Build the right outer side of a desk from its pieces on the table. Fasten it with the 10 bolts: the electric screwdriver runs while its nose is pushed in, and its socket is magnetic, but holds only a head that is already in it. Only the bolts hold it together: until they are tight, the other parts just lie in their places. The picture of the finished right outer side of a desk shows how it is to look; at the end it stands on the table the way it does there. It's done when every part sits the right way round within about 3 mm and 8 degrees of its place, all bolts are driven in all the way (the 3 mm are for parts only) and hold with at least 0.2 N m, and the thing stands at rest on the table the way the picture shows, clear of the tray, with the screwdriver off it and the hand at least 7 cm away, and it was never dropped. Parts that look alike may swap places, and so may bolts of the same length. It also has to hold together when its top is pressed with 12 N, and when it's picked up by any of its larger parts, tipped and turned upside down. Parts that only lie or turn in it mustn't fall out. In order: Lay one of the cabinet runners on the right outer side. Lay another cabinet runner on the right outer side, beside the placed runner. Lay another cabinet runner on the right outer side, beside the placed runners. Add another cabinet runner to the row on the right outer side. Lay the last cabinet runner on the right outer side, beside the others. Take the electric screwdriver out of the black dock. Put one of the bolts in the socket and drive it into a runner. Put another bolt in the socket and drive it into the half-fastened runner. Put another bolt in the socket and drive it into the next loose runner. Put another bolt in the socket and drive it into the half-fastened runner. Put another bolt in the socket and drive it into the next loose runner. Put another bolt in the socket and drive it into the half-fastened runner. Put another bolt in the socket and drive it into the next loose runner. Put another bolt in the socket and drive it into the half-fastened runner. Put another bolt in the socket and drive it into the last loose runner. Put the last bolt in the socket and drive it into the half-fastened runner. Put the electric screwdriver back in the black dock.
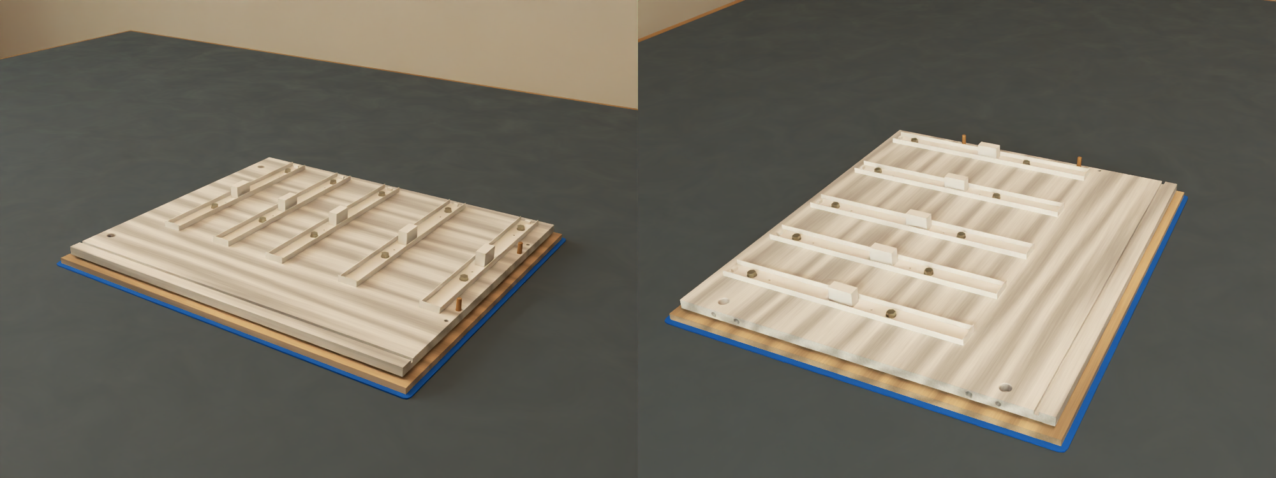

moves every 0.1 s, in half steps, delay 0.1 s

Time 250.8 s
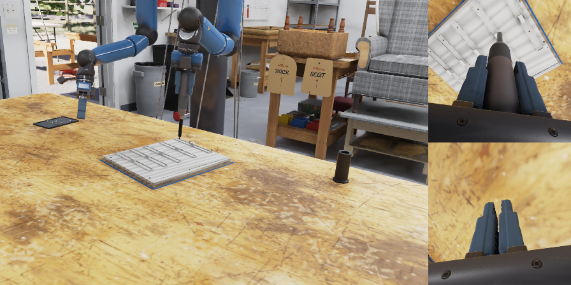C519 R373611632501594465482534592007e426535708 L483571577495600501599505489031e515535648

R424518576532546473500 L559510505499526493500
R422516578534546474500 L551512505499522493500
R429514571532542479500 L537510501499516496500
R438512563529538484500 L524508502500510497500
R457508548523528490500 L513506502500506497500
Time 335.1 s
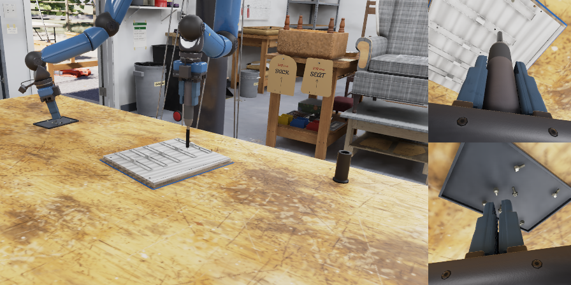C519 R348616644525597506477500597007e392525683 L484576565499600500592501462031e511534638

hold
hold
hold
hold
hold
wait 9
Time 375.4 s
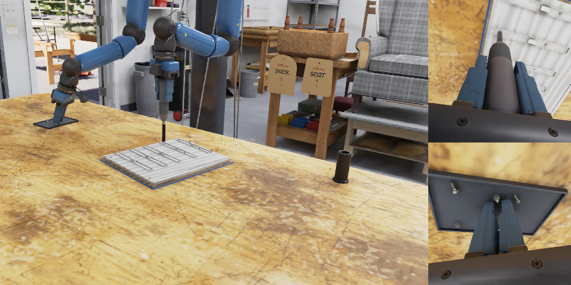C519 R348620645466594505484500401008e416534697 L462579586500600500575500434031e514535646

L500504503
R500502500 L500502500
hold
L500500500
R500502500500500500503
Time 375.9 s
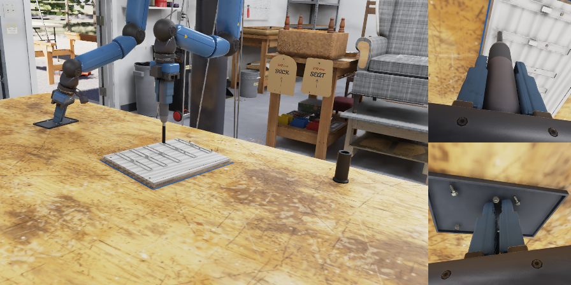C519 R348620645466594505484500401008e416534697 L462581586500600500575500434031e514535646

R500502500500500500503
R500502500500500500503
R500502500500500500503
R500502500500500500503
R500502500500500500496
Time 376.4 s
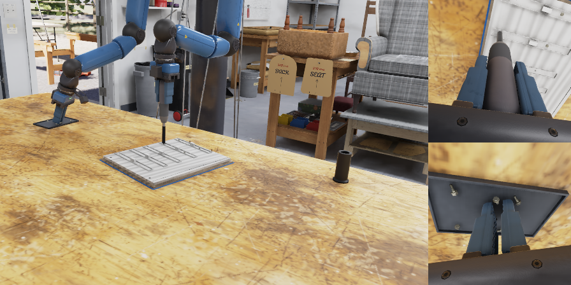C519 R348620645466594505484500401011e416534697 L462581587499600500575500434031e514535646

hold
hold
R501502501500500500495
hold
hold
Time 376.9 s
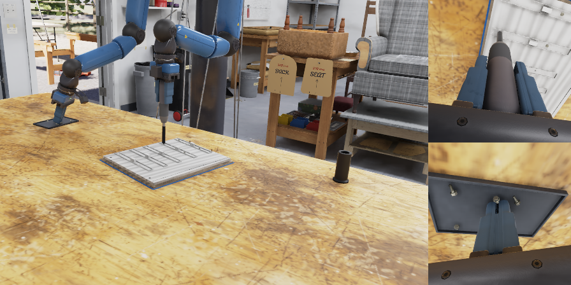C519 R348620645466594505484500401002e416534697 L462581586499600500575500434031e514535646

hold
hold
hold
hold
hold
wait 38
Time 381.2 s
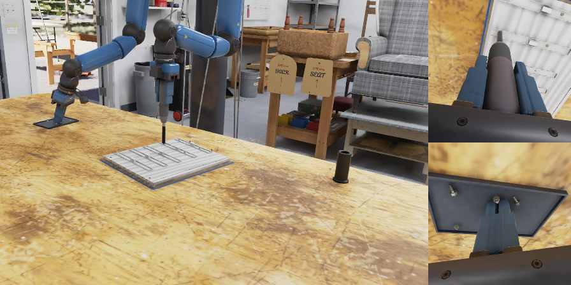C519 R348620645466594505484500401002e416534697 L462581586499600500575500434031e514535646

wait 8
R501500501
R501496501 L499498499
R500490500
R503484497499500499500 L501496499
R512482489496502496500 L503498500
R523482481492504491500 L503498503
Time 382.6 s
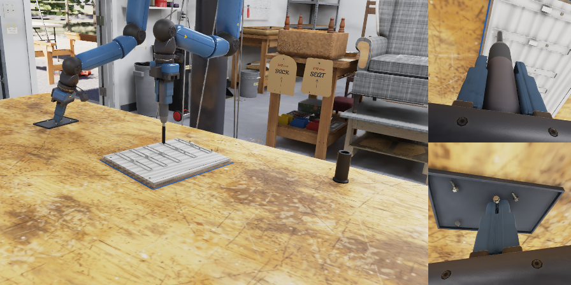C519 R349617644468595504484499401002e417534698 L462581586499600500575501434031e514535646

R534484472486506488500 L501498504
R544488462482508484500
R553492454481508479500 L497500503
R560496447478510477500 L496500501501500499500
R564498443477510472500 L496498498
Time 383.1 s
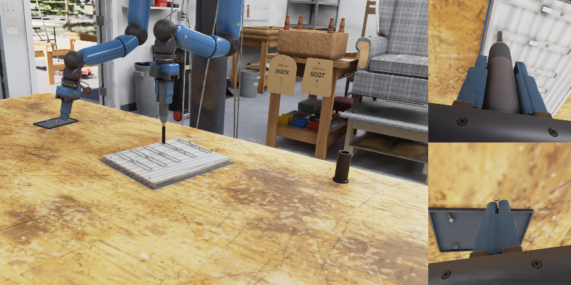C519 R362614633483598490475486404002e419534699 L461581587500600499575499434031e514535646

R566498442477510472500 L499498496
R565496440477510472500 L503500494
R566498442478510471500 L506500497
R566498442478512471500
R565496440478512471500 L500502503
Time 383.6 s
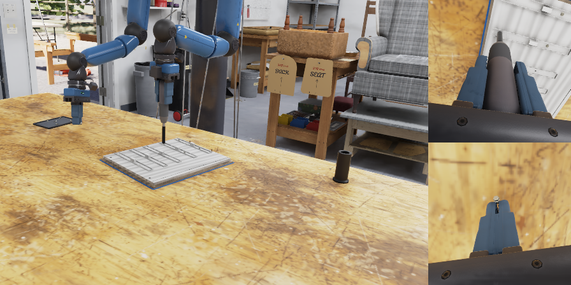C519 R380614616507595470460475412002e418534697 L462581586499600501575501434031e514535646

R563494442480510470500 L500506503
R564494443480510470500 L500508503
R564496443480510470500 L501508501
R564496443483508470500 L501508501
R563494442483508470500 L501510501
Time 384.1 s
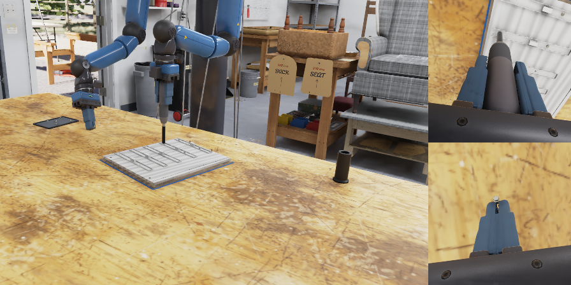C519 R398613600529583452445473421002e417533692 L462582586500600500575500434031e514535646

R562494443483508470500
R557494447484508471500 L501508501
R554492453487506474500 L501508501
R544494462491504478500 L501510501
R534496472494502484500
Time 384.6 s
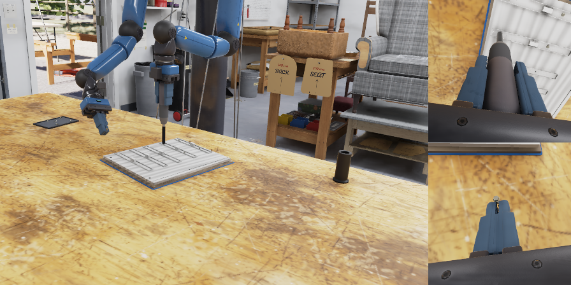C519 R413611586544567440434479428002e415531684 L462582586500600500575500434031e514535646

R522496480493502490500
R513498488 L501510501
R506498492
L501510501
hold
